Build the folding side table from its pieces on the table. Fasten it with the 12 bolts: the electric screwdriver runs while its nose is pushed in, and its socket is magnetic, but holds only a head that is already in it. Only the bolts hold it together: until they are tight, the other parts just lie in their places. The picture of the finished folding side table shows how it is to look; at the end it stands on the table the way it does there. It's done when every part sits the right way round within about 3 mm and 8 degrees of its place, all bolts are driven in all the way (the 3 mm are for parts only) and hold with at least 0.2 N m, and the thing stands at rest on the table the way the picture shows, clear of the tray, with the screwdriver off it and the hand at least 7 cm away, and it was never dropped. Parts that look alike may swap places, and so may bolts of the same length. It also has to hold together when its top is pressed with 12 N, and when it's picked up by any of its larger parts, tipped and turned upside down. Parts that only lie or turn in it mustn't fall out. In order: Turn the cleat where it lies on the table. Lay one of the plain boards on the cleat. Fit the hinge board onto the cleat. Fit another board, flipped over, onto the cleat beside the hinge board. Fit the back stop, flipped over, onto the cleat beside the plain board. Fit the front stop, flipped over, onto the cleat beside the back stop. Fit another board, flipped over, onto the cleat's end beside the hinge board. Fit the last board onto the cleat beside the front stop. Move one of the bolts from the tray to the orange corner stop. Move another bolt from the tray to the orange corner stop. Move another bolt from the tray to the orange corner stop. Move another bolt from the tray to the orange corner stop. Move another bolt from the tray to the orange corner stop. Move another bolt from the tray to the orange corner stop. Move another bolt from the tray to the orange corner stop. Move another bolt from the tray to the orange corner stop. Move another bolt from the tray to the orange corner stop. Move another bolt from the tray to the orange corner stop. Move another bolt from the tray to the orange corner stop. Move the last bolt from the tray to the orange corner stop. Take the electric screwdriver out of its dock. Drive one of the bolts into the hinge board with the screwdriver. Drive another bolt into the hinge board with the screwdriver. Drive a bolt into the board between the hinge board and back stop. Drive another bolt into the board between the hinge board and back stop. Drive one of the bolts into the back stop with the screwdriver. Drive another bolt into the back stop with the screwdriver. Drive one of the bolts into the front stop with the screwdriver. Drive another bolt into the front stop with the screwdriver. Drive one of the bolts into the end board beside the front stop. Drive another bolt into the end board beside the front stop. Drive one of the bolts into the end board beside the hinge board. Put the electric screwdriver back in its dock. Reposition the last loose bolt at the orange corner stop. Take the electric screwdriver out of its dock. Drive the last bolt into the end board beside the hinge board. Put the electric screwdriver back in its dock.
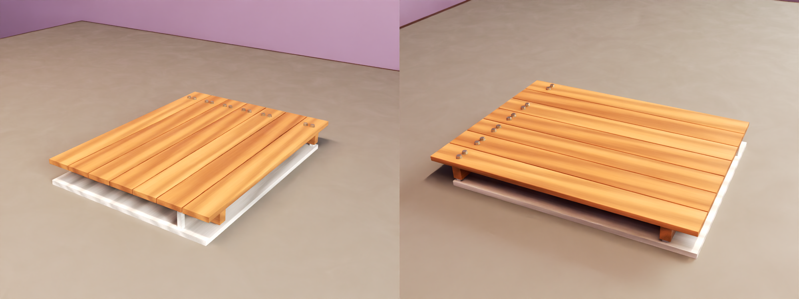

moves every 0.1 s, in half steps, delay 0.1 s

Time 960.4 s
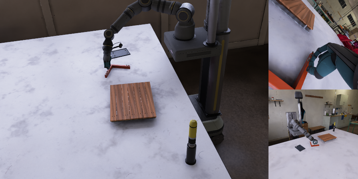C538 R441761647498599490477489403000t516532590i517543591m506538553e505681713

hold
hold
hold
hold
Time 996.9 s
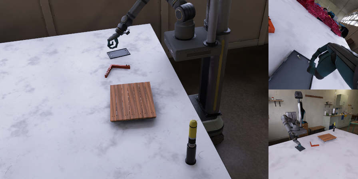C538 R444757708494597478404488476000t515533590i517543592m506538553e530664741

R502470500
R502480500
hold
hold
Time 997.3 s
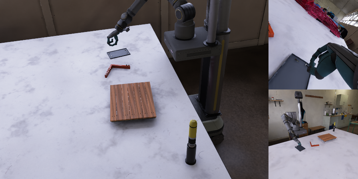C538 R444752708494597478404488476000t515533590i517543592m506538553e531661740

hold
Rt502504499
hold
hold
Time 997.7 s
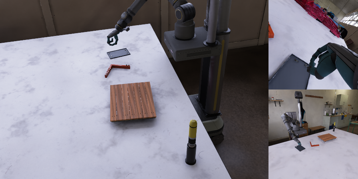C538 R444752708494597477404488476000t515533590i517543592m506538553e531661740

Rt501504498i500495497
hold
B496506500
Ri501496497 B488518500
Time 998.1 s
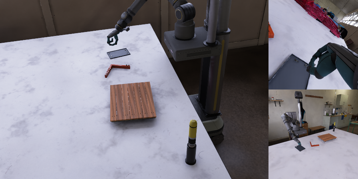C538 R444752708494597478404488476000t516533591i516543592m506538553e531661740

B480532500
B475540500
B476539500
B481530500
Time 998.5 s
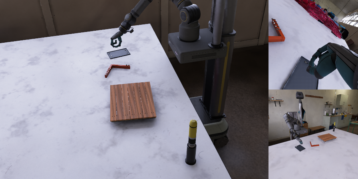C538 R453752698494597477404488476000t516533591i517543592m506538553e539661731

B490516500
hold
hold
hold
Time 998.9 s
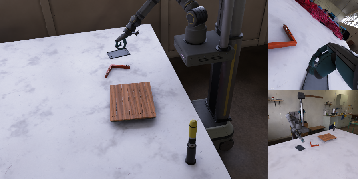C538 R459752691494597478404488476000t516533591i517543592m506538553e546661724

hold
hold
hold
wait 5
Ri500496498
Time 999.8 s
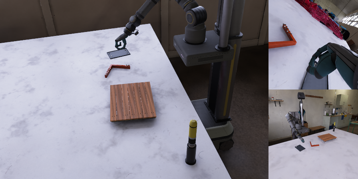C538 R459752691494597478404488476000t516533591i517543592m506538553e546661724

hold
Rt499504497
hold
hold
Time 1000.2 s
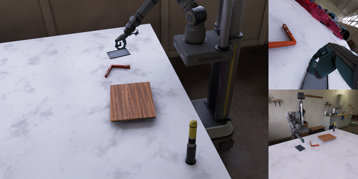C538 R459752691494597477404488476000t515532590i516543592m506538553e546661724

hold
R501500492498504496500
R505500480495508492500
R507500453491518485500
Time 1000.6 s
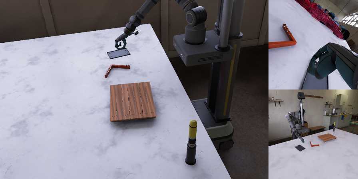C538 R459752691495597477403489478000t515532590i516543592m506538553e545660723

R511502427486530475500
R516502405484544471500
R521500392482552471500
R523502394482554477500
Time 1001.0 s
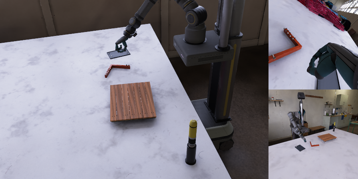C538 R461752678503595469400502497000t515532590i516543592m506538553e540653711

R524506404483552483500
R519512427485542489500
R515514451489528493500t501504498
R508512473
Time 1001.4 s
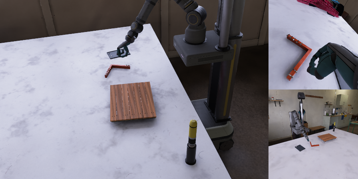C538 R464753665502592461402510519000t515533590i516543592m506538553e538650701

R503508488498506498500
hold
R500500498
hold
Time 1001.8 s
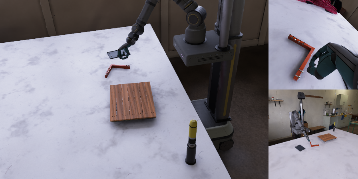C538 R465754663501592460403511523000t515532590i516543592m506538553e537650699

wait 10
R500504498
R499510492
R499520486
R499530480
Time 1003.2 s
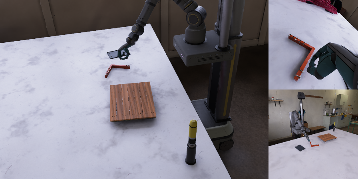C538 R465756662501592460403511523000t515532590i516543592m506538553e536651700

R497536480
R497538482
R497532488500500502500
R498524494
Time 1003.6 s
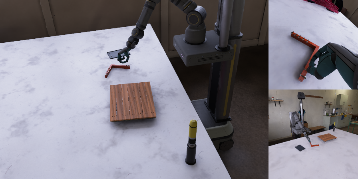C538 R464761659501592460403511523000t515532590i516543592m506538553e532655700

Rt500504498
R500506500
hold
hold
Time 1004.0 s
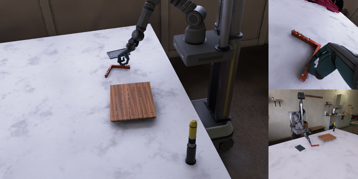C538 R464763659500592460403510523000t515533590i516543592m506538553e531657702

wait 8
R500502502
hold
hold
hold
R498502498
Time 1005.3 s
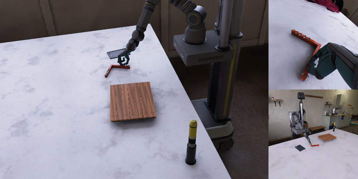C538 R464763659500592460403510523000t515533590i516543592m506538553e531658702

R498502496
hold
R500502494
R500502494
R500502494
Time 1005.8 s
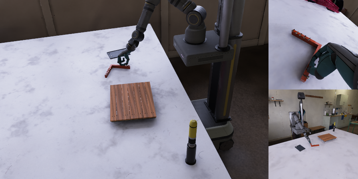C538 R464764658500592460403510523000t515532590i516543592m506538553e531658702

hold
hold
R500500498t500502499i500498499
Rt500499500i500501500
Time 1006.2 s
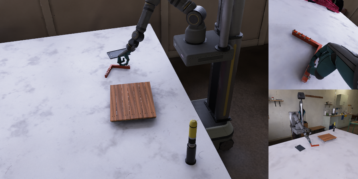C538 R464764658500592460403510523000t515532590i516543592m506538553e531658701

hold
Rt500498500i500502500
Rt500497500i500503500
Rt500497500i499504501
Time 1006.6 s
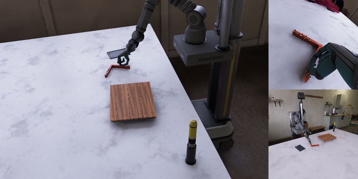C538 R464764658500592460403510523000t515531590i516544591m506538553e531658701

Rt500499500i499504501
Rt500501500
Rt500501500
Ri500503501
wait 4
Ri499501501e497484460
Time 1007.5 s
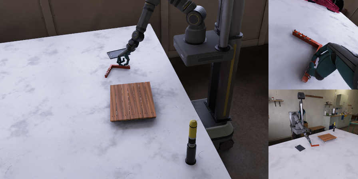C538 R464763658500592460403510523000t515530590i516548591m506538553e531658701

hold
hold
hold
Ri500501502
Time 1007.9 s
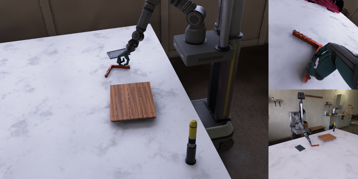C538 R464763658500592460403510523000t515530590i515548591m506538553e530656696

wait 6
Ri499501501
hold
hold
Ri500501500
hold
hold
hold
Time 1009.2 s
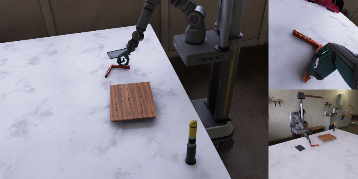C538 R464763658500592460403510523000t515530590i515548592m506538553e530656696

hold
R500500500
R500496500i500500501
R500488502t500497500i499506500m500499503
R500474504500500498500m500499506
R501462514i499504499m500498506
R502450528500496500500i500501500m500500505
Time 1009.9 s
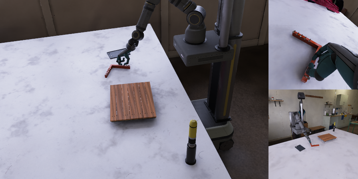C538 R464761658501592460403511523004t515527590i515553592m506536558e532653695

R502454554500490502500i500499500m500500504
R500462582502480504500
R499478608504472504500
R498488624506466504500
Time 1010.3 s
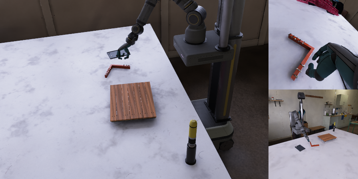C538 R465755666502592461402509517005t515527590i515552592m506536561e536650700

R499494632508464503500
R499496636510464503500
R499496638512464503500
R500496640514464501500
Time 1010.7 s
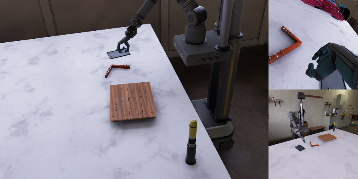C538 R465754689508594467400507496004t515527590i515552592m506536562e544656719

R499496636516466499500m500500501
R499498632516468497500
R500506620516470497500
R499514606516474495500
